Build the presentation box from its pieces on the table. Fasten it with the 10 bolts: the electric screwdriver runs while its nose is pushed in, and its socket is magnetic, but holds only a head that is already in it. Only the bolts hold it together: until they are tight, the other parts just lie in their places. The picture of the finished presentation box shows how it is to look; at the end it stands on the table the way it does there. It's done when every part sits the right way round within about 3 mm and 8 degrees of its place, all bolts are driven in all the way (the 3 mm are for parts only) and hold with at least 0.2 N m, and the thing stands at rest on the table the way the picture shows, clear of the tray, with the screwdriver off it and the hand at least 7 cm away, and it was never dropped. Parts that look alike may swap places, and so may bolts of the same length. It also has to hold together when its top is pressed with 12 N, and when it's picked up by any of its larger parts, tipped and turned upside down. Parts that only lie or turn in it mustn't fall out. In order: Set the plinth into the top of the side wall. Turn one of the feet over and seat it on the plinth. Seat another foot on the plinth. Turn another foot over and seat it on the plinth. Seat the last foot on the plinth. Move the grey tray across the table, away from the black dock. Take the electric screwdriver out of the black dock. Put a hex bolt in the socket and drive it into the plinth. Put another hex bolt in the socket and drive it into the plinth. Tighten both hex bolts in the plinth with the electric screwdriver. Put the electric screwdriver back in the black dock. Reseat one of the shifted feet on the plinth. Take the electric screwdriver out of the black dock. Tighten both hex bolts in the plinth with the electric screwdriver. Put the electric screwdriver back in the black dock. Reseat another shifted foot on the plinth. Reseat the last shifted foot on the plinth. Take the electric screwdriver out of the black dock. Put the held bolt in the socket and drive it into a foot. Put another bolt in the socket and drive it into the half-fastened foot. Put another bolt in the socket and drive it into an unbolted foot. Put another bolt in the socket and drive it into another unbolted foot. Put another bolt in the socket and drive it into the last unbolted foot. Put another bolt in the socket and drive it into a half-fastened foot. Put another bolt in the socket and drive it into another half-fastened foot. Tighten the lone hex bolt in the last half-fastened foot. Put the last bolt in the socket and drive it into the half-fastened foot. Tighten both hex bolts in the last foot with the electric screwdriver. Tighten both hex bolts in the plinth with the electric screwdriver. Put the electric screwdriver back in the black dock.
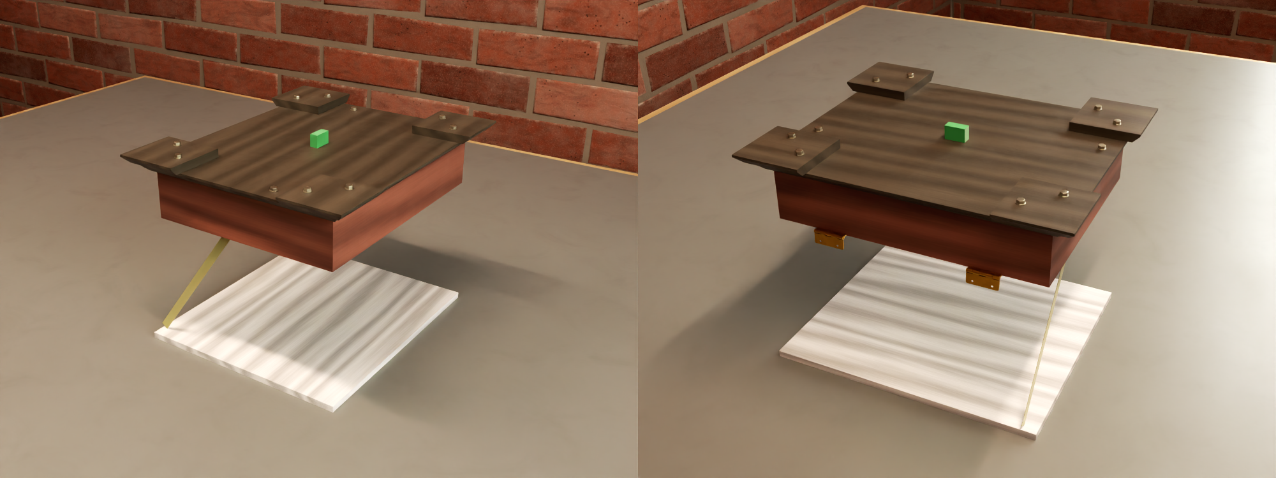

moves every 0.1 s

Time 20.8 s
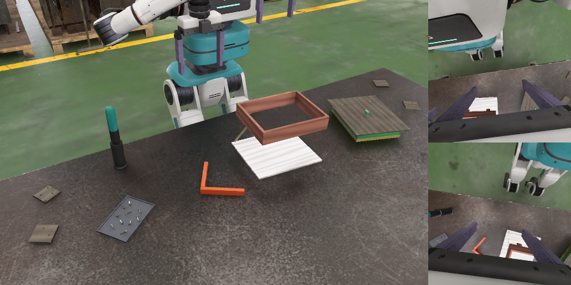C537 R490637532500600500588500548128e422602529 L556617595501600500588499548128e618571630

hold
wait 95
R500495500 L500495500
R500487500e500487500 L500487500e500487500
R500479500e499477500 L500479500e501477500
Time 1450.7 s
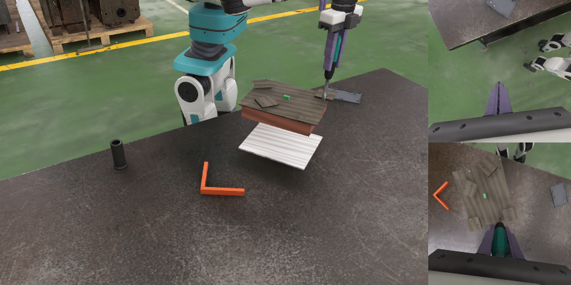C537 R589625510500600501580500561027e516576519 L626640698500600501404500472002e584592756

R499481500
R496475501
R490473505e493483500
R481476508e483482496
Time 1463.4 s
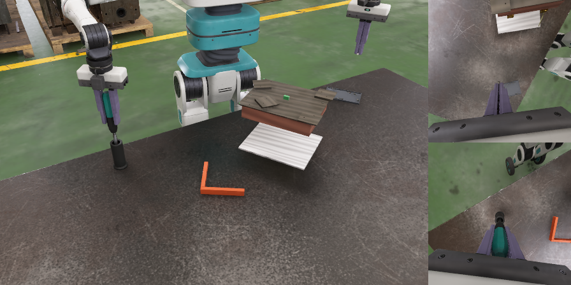C537 R423661486500600500599501485027e389585554 L631640572501600501413500549002e643593642

R500521500
R500516500
R500513501
R500511500
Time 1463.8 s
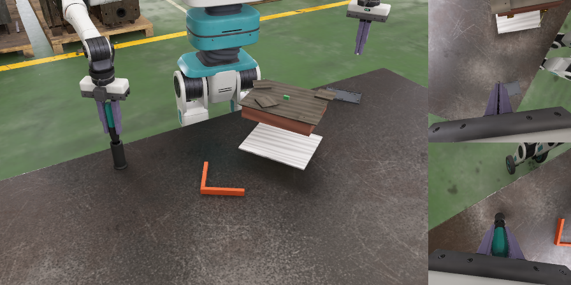C537 R423669487500600500599500485027e390586553 L631640572501600501413500549002e643593642

R501509500
R501506500
R500503500
hold
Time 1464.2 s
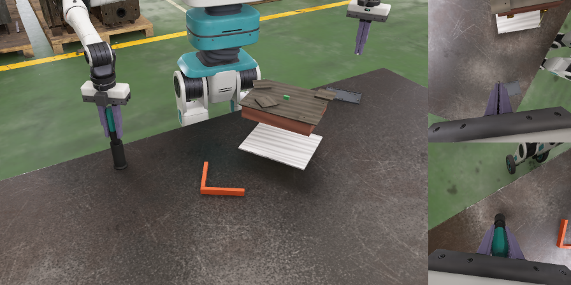C537 R423672487499600500599501485027e390587552 L631640572501600501413500549002e643593642

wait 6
R501499499
R501500499499500500533
hold
hold
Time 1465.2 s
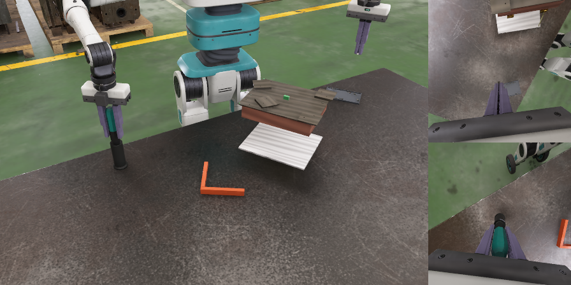C537 R423672486499600500599501485041e390587552 L631640572501600501413500549002e643593642

R500500500
hold
R500496501
R500490501
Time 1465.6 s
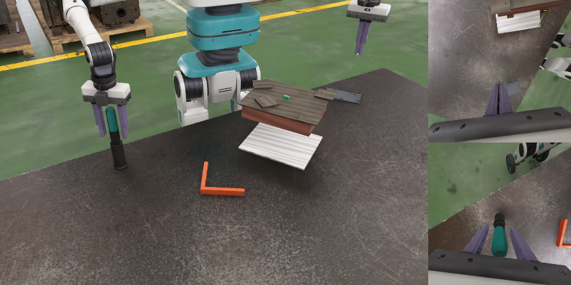C537 R423671486499600500599500485060e390586552 L631640572501600501413500549002e643593642

R500482501
R499477502
R500473501
R500472500
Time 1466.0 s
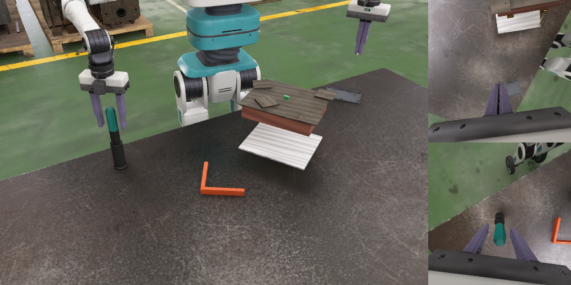C537 R423662487499600499599500485060e389585554 L631640572501600501413500549002e643593642

R500471500
R501471501501500500500
R500471501
R498472500
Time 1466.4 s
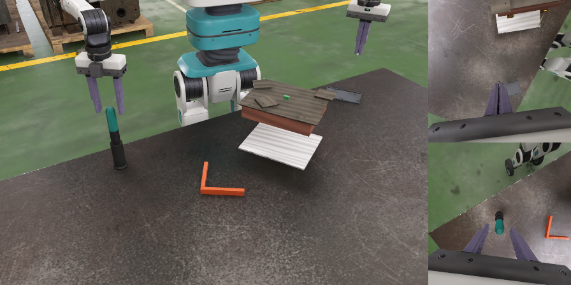C537 R423649487500600500599500485060e389583554 L631640572501600501413500549002e643593642

R498477500
R500483501
R501490501
hold
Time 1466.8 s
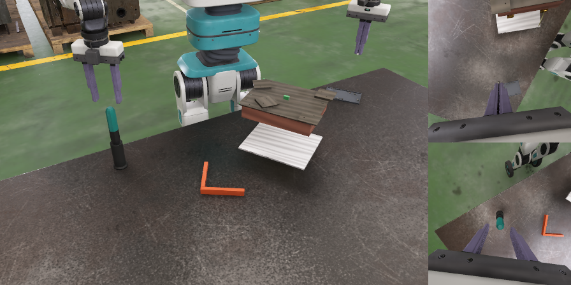C537 R423641487500600500599500485060e389582554 L631640572501600501413500549002e643593642

hold
hold
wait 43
R501499500
R502497499
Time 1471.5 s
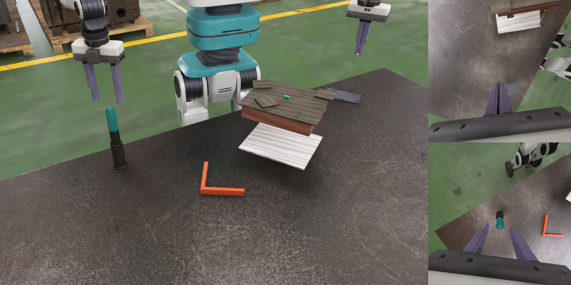C537 R423640487499600500599501485060e389582554 L631640572501600501413500549002e643593642

R509496501500499500500
R519496504500497500520
R530497506500496500500
R540498508500495500500e509494489
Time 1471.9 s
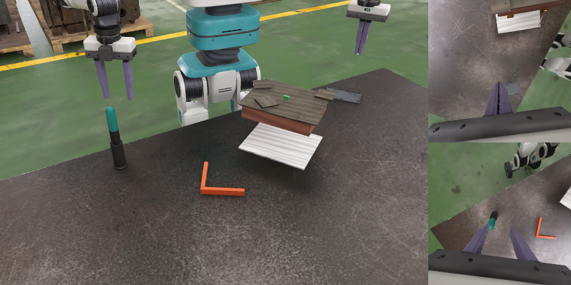C537 R433639489499600500599501489060e391581552 L631640572501600501413500549002e643593642

R546500510500495500500
R549501510500495500500
R550503509501494499500
R550503508501494499500
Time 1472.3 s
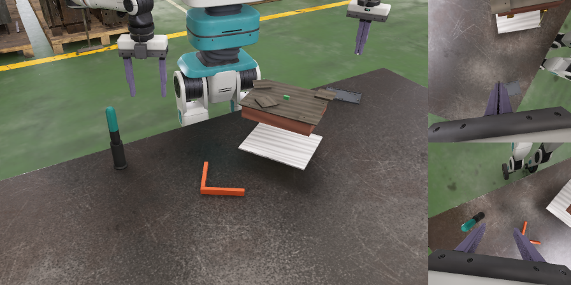C537 R455640493499600500600501498080e398579544 L631640572501600501413500549002e643593642

R549502509500494500500
R548501511500494500500
R548500510500494499500e526494481
R548500508500494499500
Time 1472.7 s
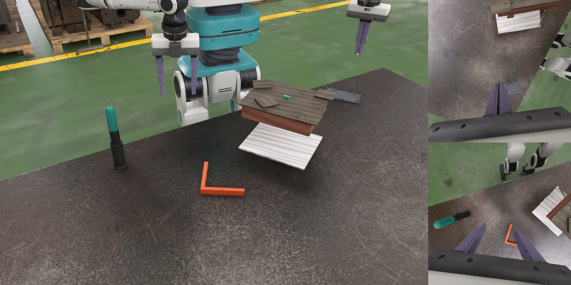C537 R476640498499600500600501507080e409578535 L631640572501600501413500549002e643593642

R549500507500494499500
R550500507500494499500
R550500508500494499500
R549502511500494500500
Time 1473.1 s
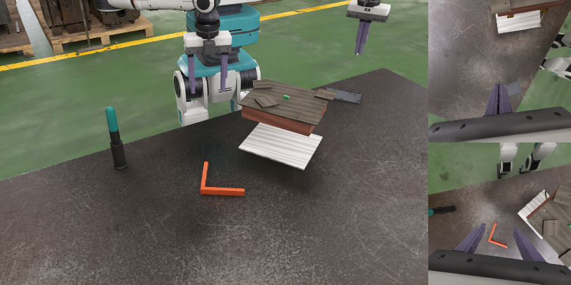C537 R498640501499600500599501516080e425576526 L631640572501600501413500549002e643593642

R548503511500494500500
R547502511500494499500e540496491
R547501511500494499500
R546501510499494499500
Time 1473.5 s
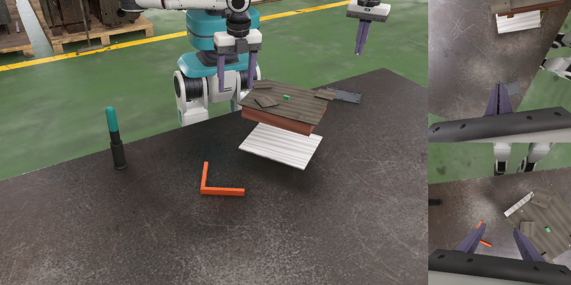C537 R520641506499600500597501525080e444575522 L631640572501600501413500549002e643593642

R546502509499494499500
R545504508500494499500
R540505507500495500500
R533505506500496500500
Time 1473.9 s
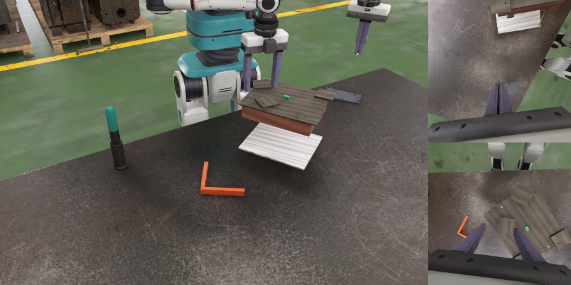C537 R538643510499600500594501533080e463576522 L631640572501600501413500549002e643593642

R522505504
R512505502499499499500
R505503500
hold
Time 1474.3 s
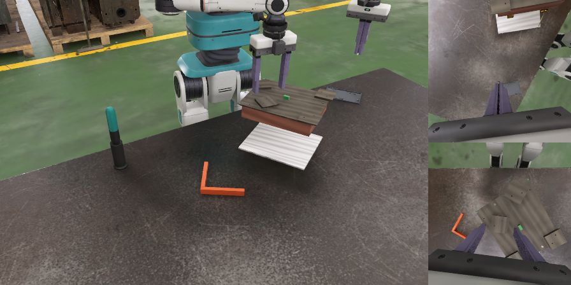C537 R543644511499600500594501535080e469577523 L631640572501600501413500549002e643593642

R500500500
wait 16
R500501500500500500494
R500504500
R500508500
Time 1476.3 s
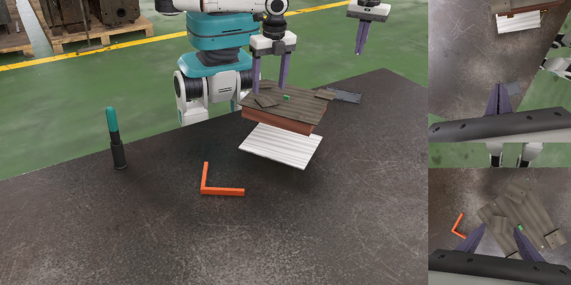C537 R543645511500600500594501535080e469578523 L631640572501600501413500549002e643593642

R500512500500500500504
R501516500
R501518500
R500518500
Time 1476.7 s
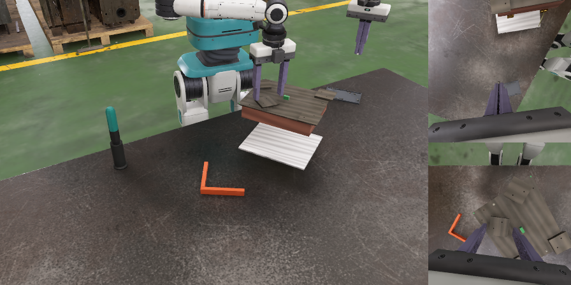C537 R543652511499600500594501535074e469581523 L631640572501600501413500549002e643593642

R499514501
R500510501
R500507500
R500504499
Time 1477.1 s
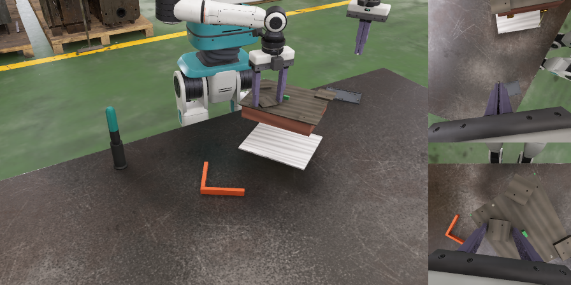C537 R543657511500600500594500535074e469583523 L631640572501600501413500549002e643592642

hold
R499502499500500500500
R499502499500500500460
R500502500500500500460
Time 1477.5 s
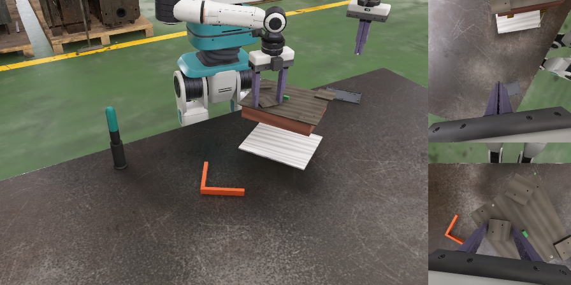C537 R543657511500600500594500535074e469584523 L631640572501600501413500549002e643592642

R500501500500500500460
hold
hold
R501502500500500499460
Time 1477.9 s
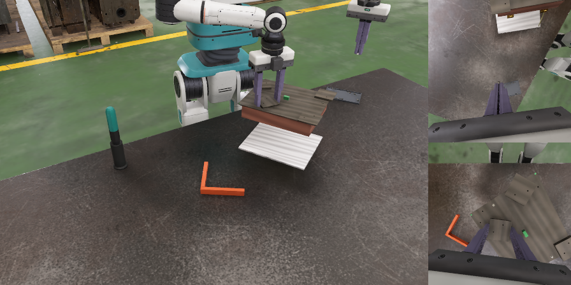C537 R543657511500600500594500535059e469584523 L631640572501600501413500549002e643593642

R500502500500500500490
R500502500500500500490
R500501500500500500490
hold
